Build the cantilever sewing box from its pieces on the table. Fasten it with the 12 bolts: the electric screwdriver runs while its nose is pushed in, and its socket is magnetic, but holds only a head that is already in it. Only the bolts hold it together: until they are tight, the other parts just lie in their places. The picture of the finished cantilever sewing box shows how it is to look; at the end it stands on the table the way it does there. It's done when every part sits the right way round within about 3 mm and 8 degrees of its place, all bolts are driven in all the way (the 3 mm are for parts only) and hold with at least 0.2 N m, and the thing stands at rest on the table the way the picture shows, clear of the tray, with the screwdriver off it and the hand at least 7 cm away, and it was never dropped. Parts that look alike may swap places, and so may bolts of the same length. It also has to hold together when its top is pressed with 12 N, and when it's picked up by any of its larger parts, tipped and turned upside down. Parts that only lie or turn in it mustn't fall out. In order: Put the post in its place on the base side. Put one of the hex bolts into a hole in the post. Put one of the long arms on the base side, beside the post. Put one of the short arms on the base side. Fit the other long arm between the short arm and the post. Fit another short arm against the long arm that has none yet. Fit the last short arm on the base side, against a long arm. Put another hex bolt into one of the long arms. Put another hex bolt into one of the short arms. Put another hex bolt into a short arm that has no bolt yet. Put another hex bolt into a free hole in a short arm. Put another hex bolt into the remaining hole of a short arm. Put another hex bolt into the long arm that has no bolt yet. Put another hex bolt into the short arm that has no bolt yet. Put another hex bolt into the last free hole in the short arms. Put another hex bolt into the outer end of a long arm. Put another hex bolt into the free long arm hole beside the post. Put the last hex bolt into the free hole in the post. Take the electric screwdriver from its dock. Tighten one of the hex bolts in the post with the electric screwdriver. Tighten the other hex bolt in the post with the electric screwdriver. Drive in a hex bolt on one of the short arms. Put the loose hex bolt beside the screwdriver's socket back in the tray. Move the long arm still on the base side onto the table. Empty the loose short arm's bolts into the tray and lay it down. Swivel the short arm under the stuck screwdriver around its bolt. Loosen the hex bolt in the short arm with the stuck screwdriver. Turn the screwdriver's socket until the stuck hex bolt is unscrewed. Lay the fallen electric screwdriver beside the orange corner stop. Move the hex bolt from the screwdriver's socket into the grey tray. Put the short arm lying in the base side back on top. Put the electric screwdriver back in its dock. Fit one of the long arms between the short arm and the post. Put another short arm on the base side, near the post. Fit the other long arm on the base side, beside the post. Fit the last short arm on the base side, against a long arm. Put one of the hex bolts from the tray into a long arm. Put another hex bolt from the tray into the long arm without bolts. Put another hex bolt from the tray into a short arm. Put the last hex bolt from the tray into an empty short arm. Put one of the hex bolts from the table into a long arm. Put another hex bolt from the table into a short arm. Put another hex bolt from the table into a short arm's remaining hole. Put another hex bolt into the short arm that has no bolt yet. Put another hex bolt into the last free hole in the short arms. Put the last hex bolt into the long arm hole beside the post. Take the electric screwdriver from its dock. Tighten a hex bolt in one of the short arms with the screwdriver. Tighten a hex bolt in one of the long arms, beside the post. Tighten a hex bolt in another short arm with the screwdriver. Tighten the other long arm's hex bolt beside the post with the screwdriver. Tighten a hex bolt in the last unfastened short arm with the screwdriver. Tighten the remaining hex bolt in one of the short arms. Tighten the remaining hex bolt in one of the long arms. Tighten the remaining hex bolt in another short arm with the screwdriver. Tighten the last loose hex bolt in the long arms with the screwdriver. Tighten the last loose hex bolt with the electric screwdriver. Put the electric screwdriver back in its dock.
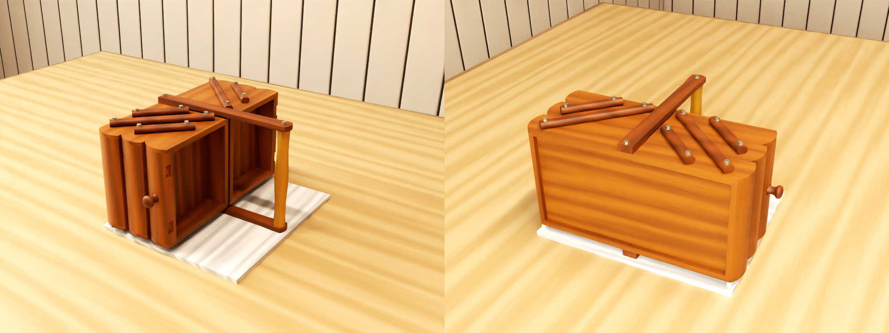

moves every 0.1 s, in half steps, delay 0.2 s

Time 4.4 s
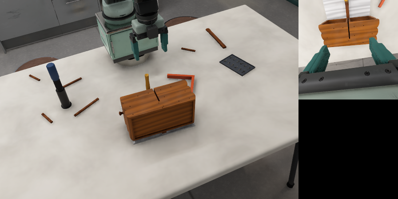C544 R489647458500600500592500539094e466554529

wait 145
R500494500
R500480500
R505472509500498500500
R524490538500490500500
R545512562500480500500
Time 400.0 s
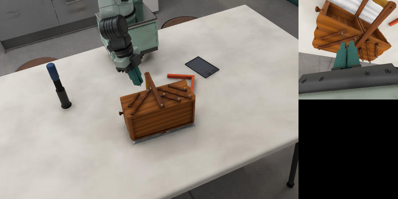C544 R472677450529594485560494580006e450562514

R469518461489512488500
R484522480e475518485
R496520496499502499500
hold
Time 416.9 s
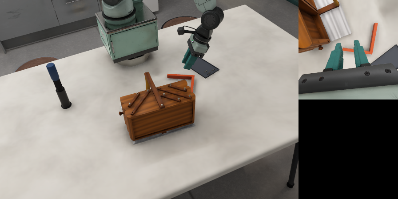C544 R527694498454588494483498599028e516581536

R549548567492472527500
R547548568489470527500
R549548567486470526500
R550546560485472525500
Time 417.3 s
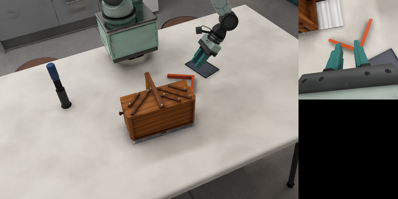C544 R538705513440576477463499593028e531597550

R549544553486476524500
R541542541489480518500
R528538524493486510500
R515532510496492504500
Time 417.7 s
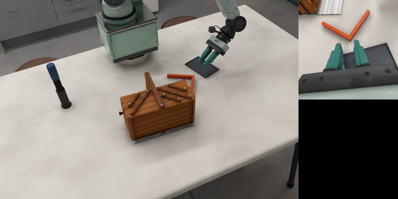C544 R548715526433561457445499584028e540616564

R504524504
R500512500
R500504500
hold
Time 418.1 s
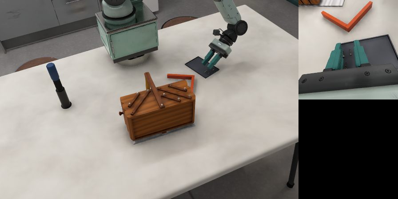C544 R551721528434557452441500581028e541622567

hold
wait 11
R500502500501500501482
R500510500
R499516499500500500500
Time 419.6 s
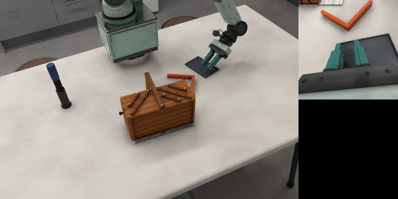C544 R551721528434558452441500581028e541623566

R497518500
R500516500
R500514500
R500512500
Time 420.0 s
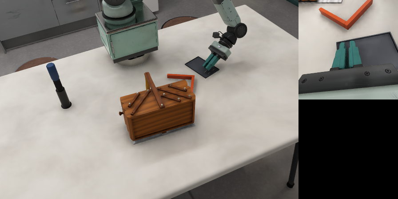C544 R551724528434558452441499581010e542626566

R500508500
R500506500
hold
hold
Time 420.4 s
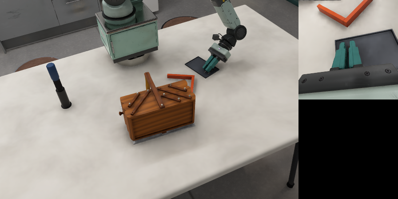C544 R551726528434558452441499581010e542628566

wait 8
R500502500500500500490
hold
hold
R499502501
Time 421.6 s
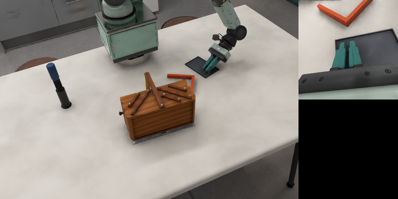C544 R551726528434557452441500581006e542628566

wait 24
R497494500
R497478500501500499500
R488462487503504494500
R470456468507512488500
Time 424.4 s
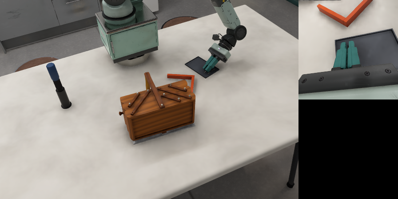C544 R551725528434558452441500581006e541625566

R454454450512518483500
R450454443513520479500
R450452437514520476500
R450450435512522475500
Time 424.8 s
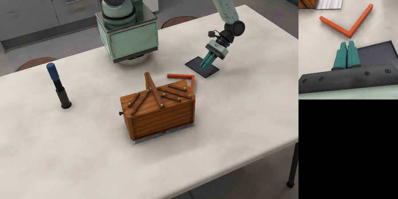C544 R543716520436567462449500586006e536607556

R451452436511522476500
R453454435509520478500
R451454436509520478500
R447452437509522475500
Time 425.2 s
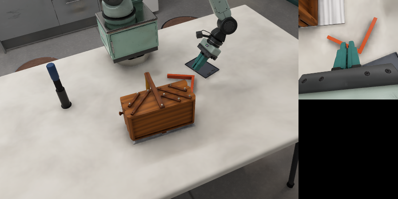C544 R533705506445581478463500593006e524589541

R444452440507520475500
R442454444505520476500
R440454444505520476500
R441452446504520475500
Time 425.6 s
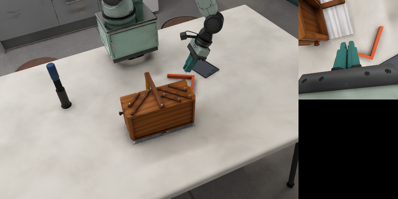C544 R521695492459591491478500598006e507575529

R438450446502522473500
R440452447502522473500
R442456444502520473500
R443462439501520472500
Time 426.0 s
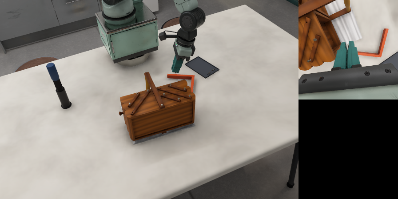C544 R508684480477597499494500600006e488565523

R440470430498524472500
R442482429497524470500
R439490426495524469500
R442498426494522470500
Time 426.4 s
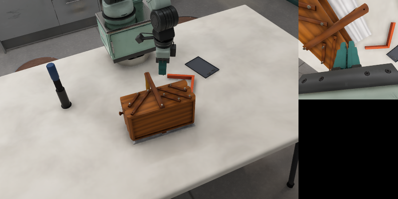C544 R495677465498600501511499599006e470562518

R439502423492524471500
R440504424492524471500
R440508424490524471500
R440510424488522473500
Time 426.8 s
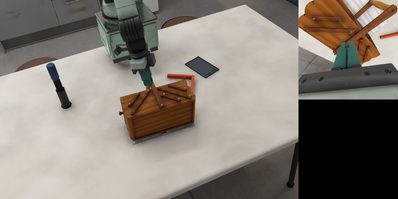C544 R482676449521598495528499596006e453566510

R450514435489520477500
R459518451491516481500
R473520468493510487500
R489522485
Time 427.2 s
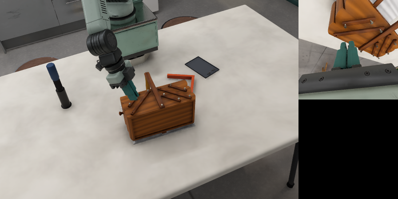C544 R471679433537592484543499590006e438573503

R499518496
R500508500
hold
hold
